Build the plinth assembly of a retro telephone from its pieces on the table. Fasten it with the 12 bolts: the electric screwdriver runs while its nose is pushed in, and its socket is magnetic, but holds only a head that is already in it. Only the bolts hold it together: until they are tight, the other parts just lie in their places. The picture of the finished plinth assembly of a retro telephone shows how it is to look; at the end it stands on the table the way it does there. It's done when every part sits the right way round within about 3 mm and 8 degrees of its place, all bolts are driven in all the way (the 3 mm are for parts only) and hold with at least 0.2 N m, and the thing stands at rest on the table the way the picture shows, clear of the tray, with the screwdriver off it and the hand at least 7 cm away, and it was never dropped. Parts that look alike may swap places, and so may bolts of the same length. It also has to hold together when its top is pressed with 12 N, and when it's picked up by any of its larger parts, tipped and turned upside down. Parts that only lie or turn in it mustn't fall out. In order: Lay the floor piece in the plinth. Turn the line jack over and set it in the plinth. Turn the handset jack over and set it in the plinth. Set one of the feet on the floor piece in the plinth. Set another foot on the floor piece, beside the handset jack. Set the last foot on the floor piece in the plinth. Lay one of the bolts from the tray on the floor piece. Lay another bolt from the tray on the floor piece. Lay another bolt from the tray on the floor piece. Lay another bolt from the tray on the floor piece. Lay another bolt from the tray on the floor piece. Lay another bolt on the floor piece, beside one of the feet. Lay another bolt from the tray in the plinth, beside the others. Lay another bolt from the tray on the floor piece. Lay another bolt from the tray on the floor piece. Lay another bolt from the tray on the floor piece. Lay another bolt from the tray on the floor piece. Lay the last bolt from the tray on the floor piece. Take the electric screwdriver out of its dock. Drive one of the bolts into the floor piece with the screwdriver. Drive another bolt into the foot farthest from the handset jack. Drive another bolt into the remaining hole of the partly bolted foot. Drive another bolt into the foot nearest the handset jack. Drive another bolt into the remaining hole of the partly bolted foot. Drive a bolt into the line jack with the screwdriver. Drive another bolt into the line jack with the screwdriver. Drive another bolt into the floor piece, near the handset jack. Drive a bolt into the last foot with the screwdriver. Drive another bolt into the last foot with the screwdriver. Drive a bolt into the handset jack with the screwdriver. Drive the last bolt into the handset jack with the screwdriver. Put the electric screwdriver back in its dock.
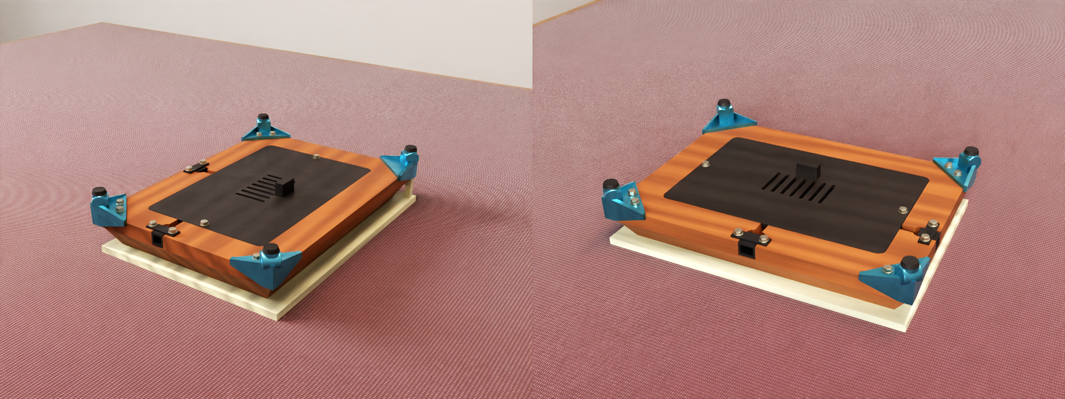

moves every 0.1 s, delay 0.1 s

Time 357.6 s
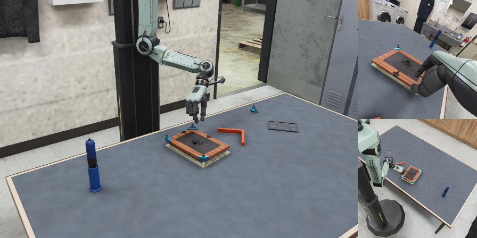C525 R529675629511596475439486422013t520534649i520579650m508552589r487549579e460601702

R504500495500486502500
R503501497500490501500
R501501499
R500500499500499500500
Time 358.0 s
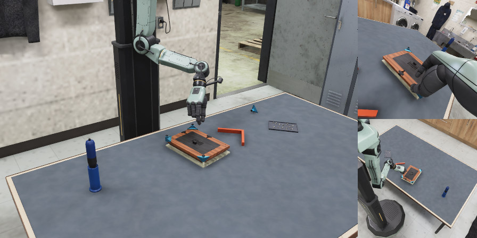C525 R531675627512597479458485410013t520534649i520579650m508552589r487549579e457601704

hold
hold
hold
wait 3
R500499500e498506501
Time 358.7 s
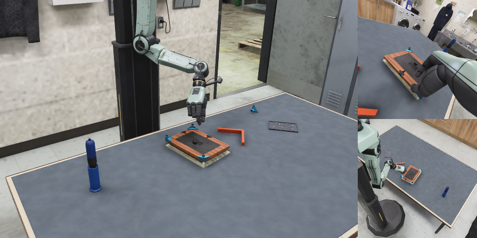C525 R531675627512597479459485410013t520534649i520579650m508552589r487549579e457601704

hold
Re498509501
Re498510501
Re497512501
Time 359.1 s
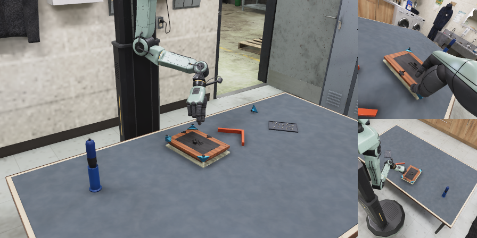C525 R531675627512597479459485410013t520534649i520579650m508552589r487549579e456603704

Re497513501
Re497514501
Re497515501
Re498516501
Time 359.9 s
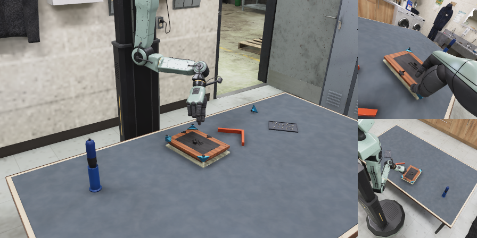C525 R531675627512597479459485410013t520534649i520579650m508552589r487549579e454617706

Re500521500
Re500522500
Re501523499
R501499500e502523499
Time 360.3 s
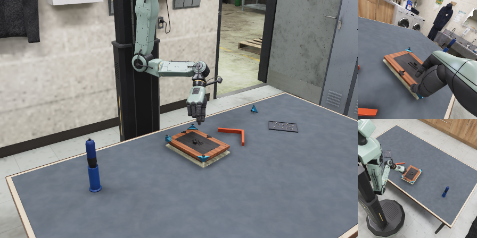C525 R531675627512597479459486410013t520534649i520579650m508552589r487549579e453626706

Re502524499
Re503524499
Re503524499
Re504524498
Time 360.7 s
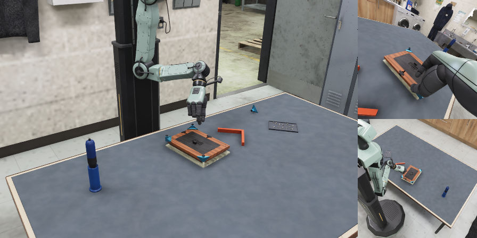C525 R531675627512597479459486410013t520534649i520579650m508552589r487549579e454636705

Re504524498
R500501500e505523498
Re505522497
Re506522497
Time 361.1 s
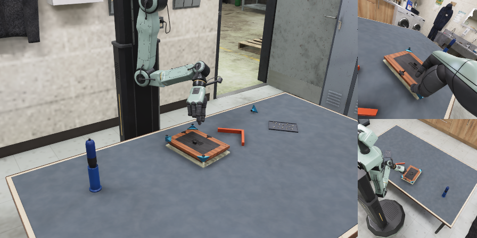C525 R531675627512597479459485410013t520534649i520579650m508552589r487549579e456646704

Re507521497
Re507519497
Re506518497
Re506517497
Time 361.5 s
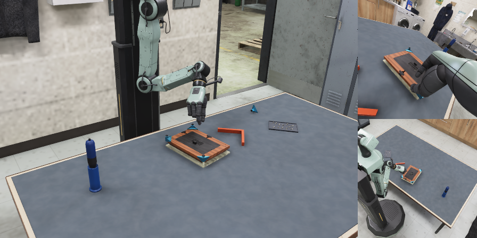C525 R531675627512597479459485410013t520534649i520579650m508552589r487549579e459656703

Re506516497
Re506514497
R500501500e505513497
Re505511498
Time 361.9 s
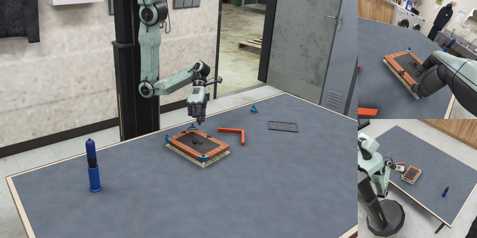C525 R531675627512597479459485410013t520534649i520579650m508552589r487549579e461662702

Re504509498
hold
R500501500e503506499
hold
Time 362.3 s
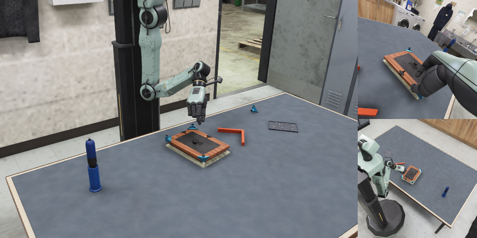C525 R531675627512597479459485410013t520534649i520579650m508552589r487549579e463666701

hold
hold
hold
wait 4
R506500506500497500500
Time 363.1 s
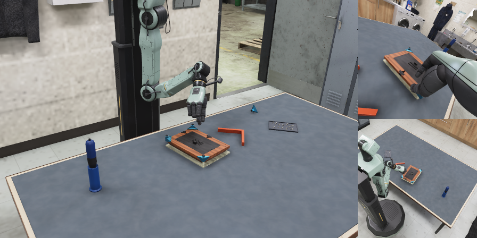C525 R531675627512597479459485410013t520534649i520579650m508552589r487549579e464667701

R515500516501493501500
R525501527501488503500
R533501533501484503500
R537501537502483503500
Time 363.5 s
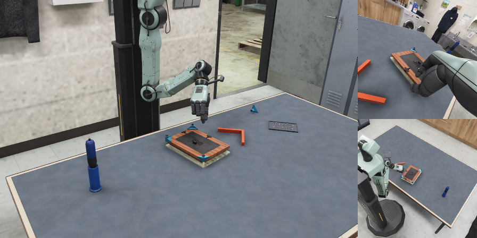C525 R537675634512597480468485406013t520534649i520579650m508552589r487549580e464667700

R538502538503483503500
R538504539503482503500
R538504539502482503500
R538504539502482503500
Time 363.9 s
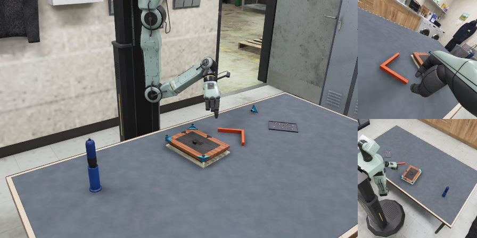C525 R553676651511598486494486401013t520534649i520579650m508552589r487549580e469668698

R538503538503482502500
R538503538503482502500
R538503539503482503500
R538502539502482503500
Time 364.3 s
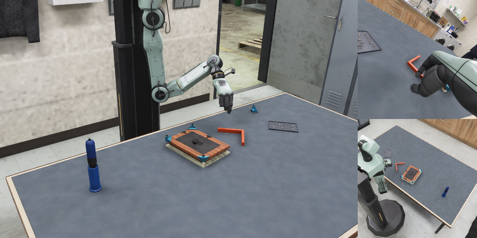C525 R570678668509599490521489403013t520534649i520579650m508552589r487549580e478667698

R538501538502482503500
R539501538503482503500
R540502538503483503500
R539503538502483502500
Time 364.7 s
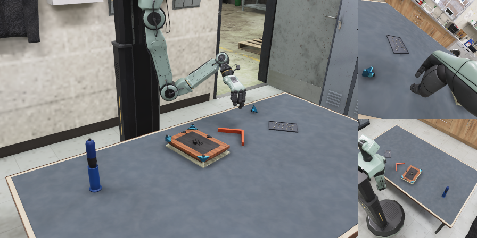C525 R586679686505600495546493412013t520534649i520579650m508552589r487549580e490665701

R537503539502482502500
R532502534503484502500
R525502526502488501500
R516502516501492500500
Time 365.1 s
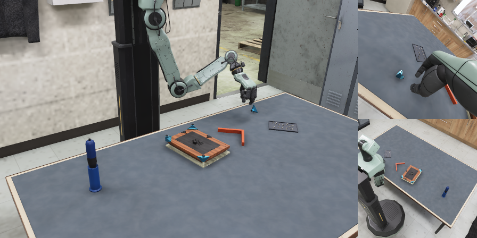C525 R602680702501600498567498426013t520534649i520579650m508552589r487549580e501662705

R507500506501497500500
hold
hold
R500500500
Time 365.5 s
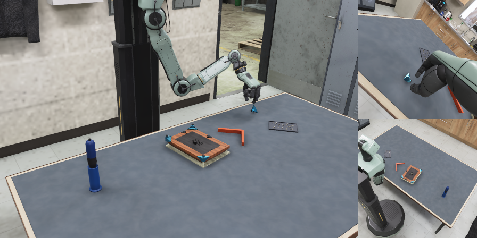C525 R606680707501600499572499430013t520534649i520579650m508552589r487549580e505661706

hold
hold
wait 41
R500507500500498500500
R499516500500496500500
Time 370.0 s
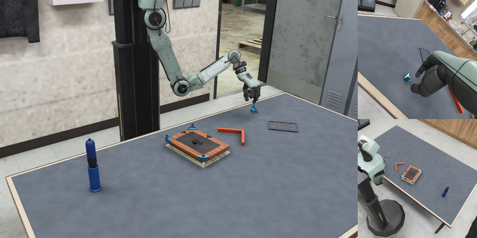C525 R606681707501600499572499431013t520534649i520579650m508552589r487549580e504661706

R498519499500497500500
R498516498500498500500
R501510500
R503505503
